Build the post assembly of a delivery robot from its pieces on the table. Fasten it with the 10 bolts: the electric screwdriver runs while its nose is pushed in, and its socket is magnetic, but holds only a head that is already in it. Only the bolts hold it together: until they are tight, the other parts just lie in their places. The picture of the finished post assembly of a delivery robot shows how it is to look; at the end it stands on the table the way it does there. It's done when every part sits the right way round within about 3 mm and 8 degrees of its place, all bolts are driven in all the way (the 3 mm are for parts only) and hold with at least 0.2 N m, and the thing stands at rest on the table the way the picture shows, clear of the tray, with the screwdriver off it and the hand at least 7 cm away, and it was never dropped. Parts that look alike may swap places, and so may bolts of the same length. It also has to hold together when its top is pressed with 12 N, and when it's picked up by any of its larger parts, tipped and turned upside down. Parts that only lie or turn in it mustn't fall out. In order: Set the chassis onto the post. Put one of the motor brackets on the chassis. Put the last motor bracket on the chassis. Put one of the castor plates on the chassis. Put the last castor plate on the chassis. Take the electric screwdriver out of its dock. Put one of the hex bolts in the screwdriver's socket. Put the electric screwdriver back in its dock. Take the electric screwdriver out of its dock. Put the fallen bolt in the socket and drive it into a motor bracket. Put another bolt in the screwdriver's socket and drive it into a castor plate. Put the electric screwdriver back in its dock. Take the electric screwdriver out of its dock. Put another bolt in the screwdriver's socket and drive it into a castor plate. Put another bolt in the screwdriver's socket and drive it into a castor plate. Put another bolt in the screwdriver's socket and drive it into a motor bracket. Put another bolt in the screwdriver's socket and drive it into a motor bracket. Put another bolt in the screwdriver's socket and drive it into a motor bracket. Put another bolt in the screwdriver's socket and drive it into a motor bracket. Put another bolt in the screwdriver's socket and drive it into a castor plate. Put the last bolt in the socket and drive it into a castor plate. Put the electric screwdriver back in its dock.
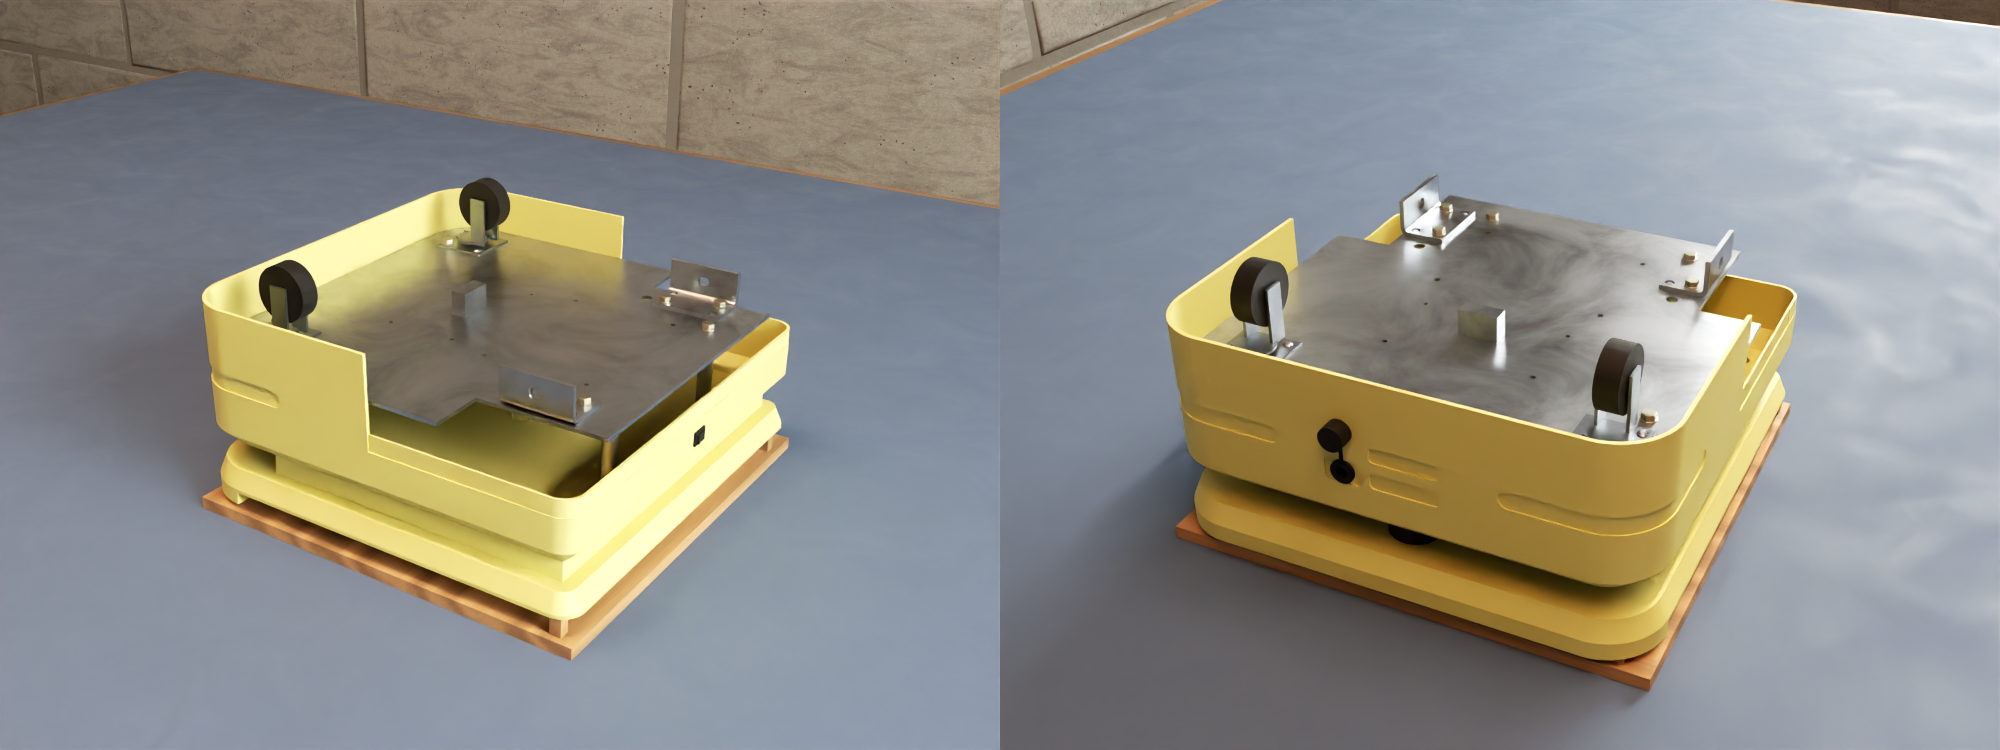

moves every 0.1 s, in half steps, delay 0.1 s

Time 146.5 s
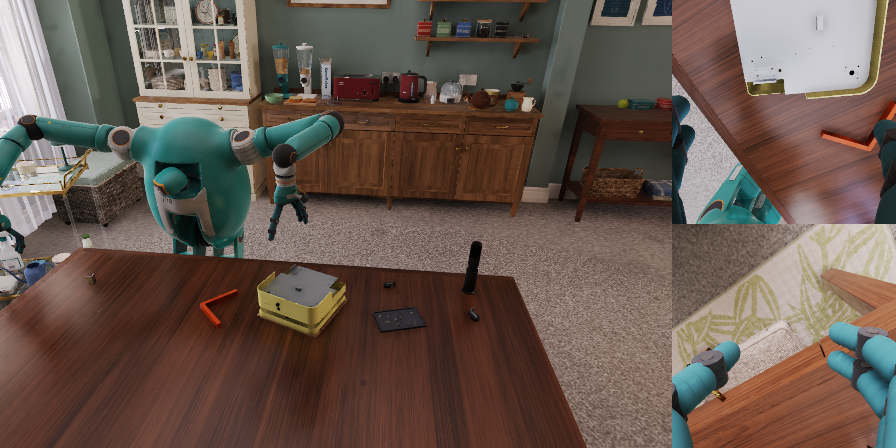C527 R209706588500600499560500580063t500459646i512540646m488540647e223610651 L463664560500600500441500420126t500575645i512426647m488426647e497599627

E539500
E571499
E602499
E627498
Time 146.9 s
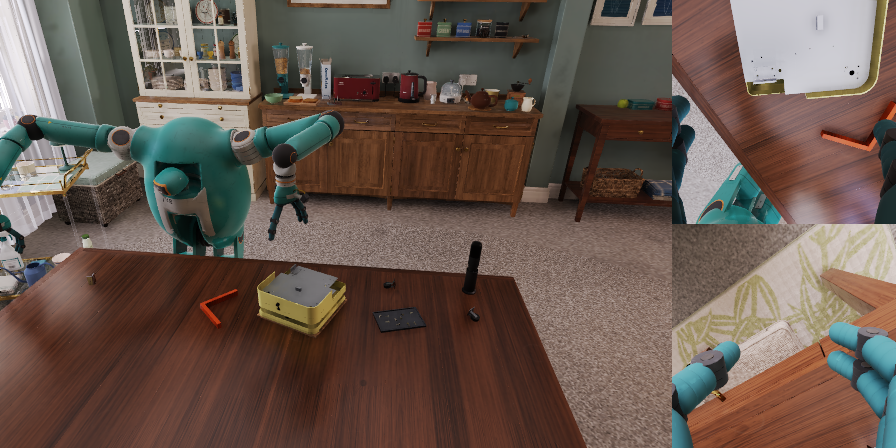C527 R209706588500600499560501580063t500459646i512540646m488540647e223610651 L463664560500600500441500420126t500575645i512426647m488426647e497599627

E643498
E651498
E649498
E637499
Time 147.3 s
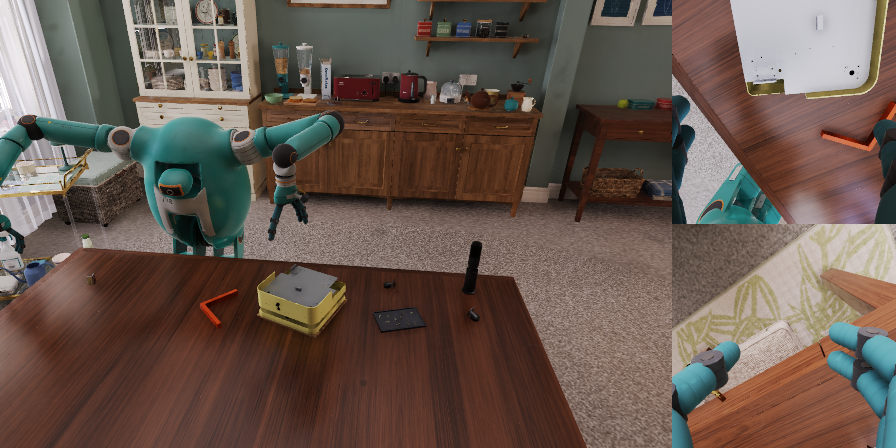C527 R209706588500600499560500580063t500459646i512540646m488540647e223610651 L463664560500600500441500420126t500575645i512426647m488426647e497599627

E616499
E586499
E552499
hold
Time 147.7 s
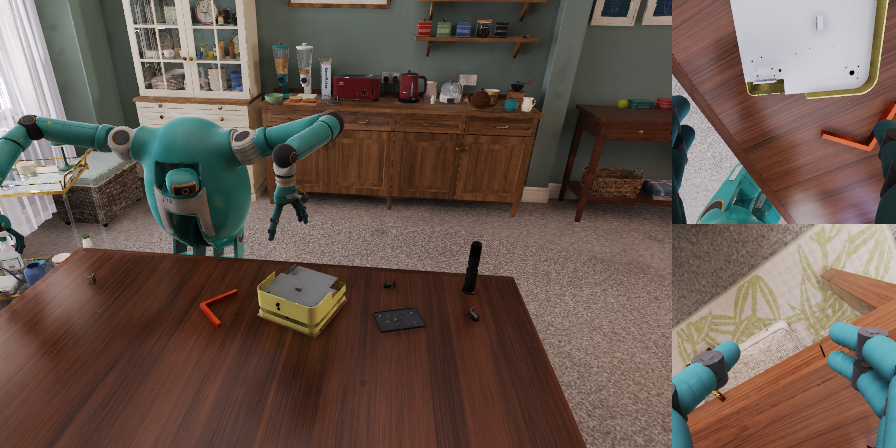C527 R209706588500600499560501580063t500459646i512540646m488540647e223610651 L463664560500600500441500420126t500575645i512426647m488426647e497599627

hold
hold
hold
hold
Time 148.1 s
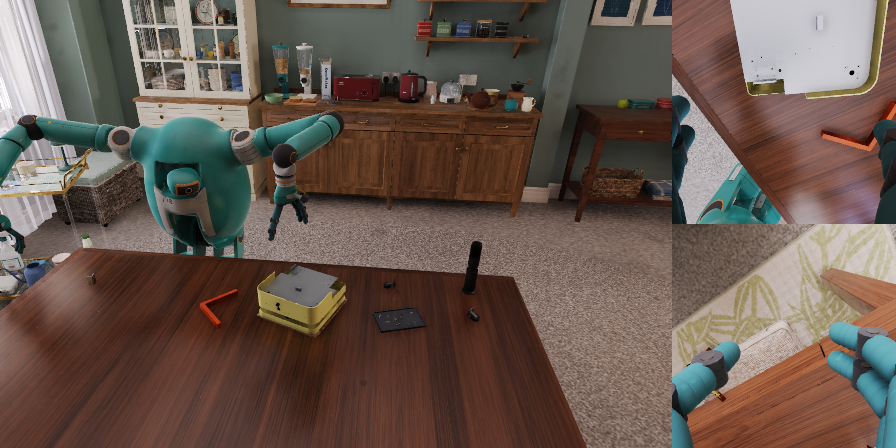C527 R209706588500600499560500580063t500459646i512540646m488540647e223610651 L463664560500600500441500420126t500575645i512426647m488426647e497599627

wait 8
Rt500503500i500497500m500497500
R506500499500490500500t500512500i500488500m500488500
R514502497500478500500t500512500i500488500m500488500
R527502496500462500500t500512500i500488500m500488500
R537502495500448500500t500513500i500488500m500487500
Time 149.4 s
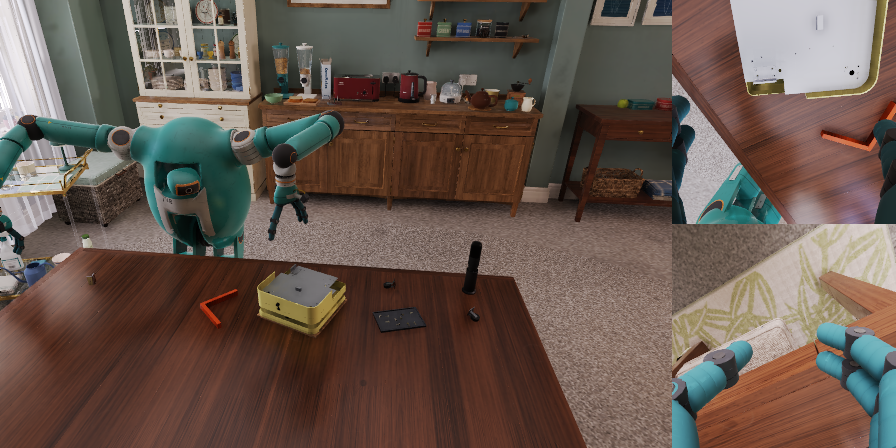C527 R211706588500600499550501587043t500470646i512530647m488530647e223610651 L463664560500600500441500420126t500575645i512426647m488426647e497599627

R538502493500442500500t500512500i500488500m500488500
R540504492500440500500t500504498i500497499m500497499
R540504492500438500500t500507497i500494498m500494498
R539504494500438500500t500510497i500493498m500492498
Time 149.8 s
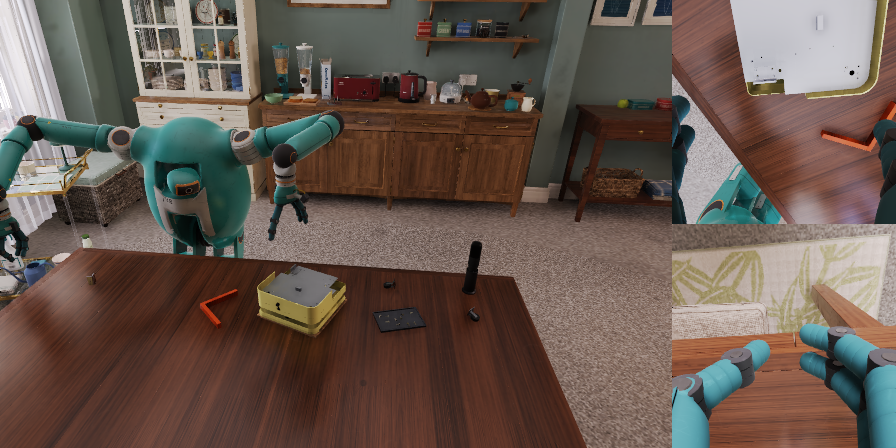C527 R220707586500600500508500600021t500481645i512519646m488519646e223611651 L463664560500600500441500420126t500575645i512426647m488426647e497599627

R541504495500438500500t500509498
R541502495500438500500
R540502492500438500500t500494503i500502502m500503502
R540504490500440500500t500493503m500504502
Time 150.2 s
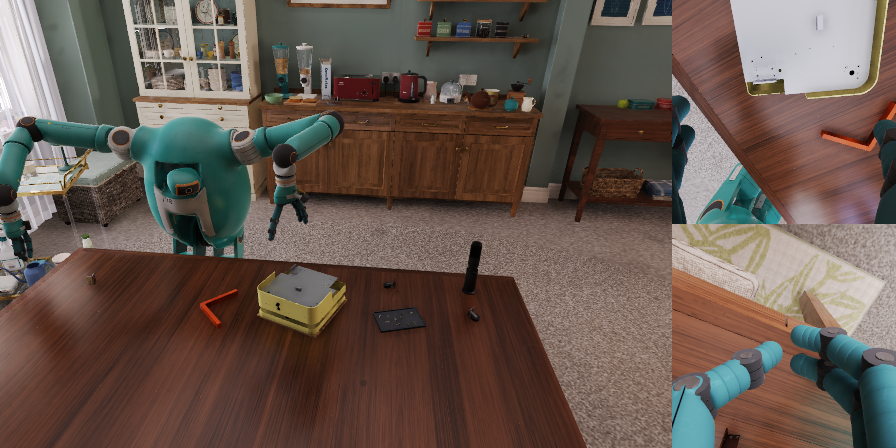C527 R229707585500600500460500592005t500490643i512513645m488512645e223612650 L463664560500600500441500420126t500575645i512426647m488426647e497599627

R541504491500440500500
R540502492500438500500
R539502494500438500500
R539504494500440500500
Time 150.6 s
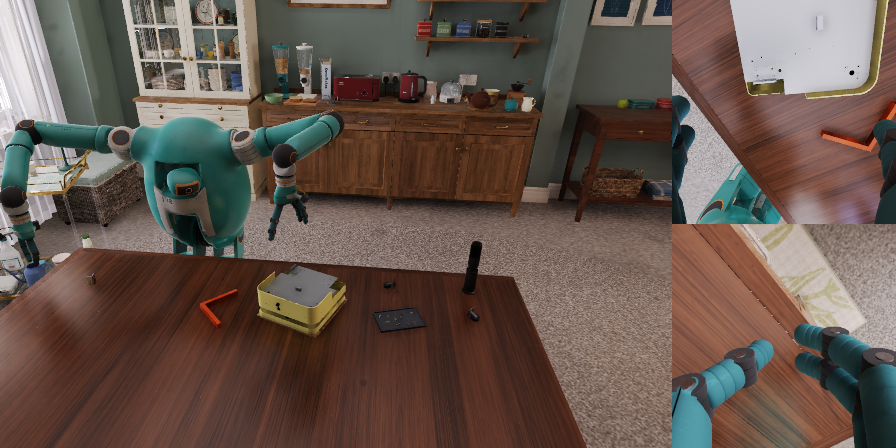C527 R238708583500600500423500564015t500483645i512516647m488515647e223614647 L463664560500600500441500420126t500575645i512426647m488426647e497599627

R540504492500440500500
R541504491500438500500e503506481
R540504492500438500500
R540502492500440500500
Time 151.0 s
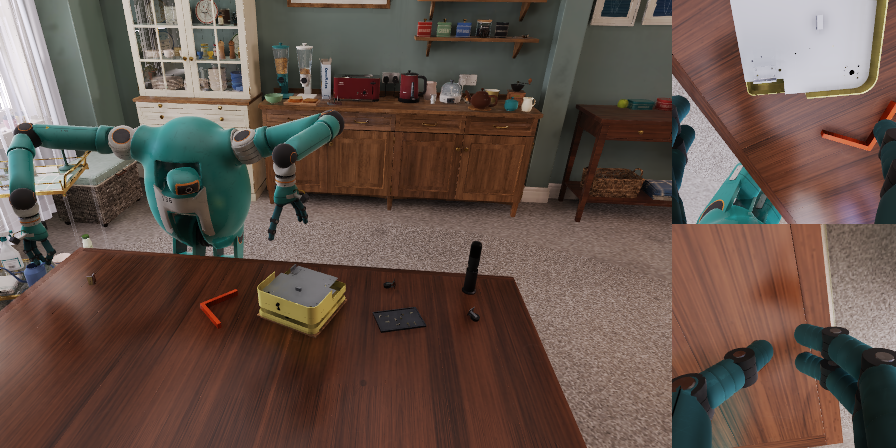C527 R247709581500600499402500521015t500483646i512516647m488515647e223616644 L463663560500600499441500420126t500575645i512426647m488426647e497599627

R542508498503438499500
R540500492500438500500
R540502492500438500500
R538502493500440500500
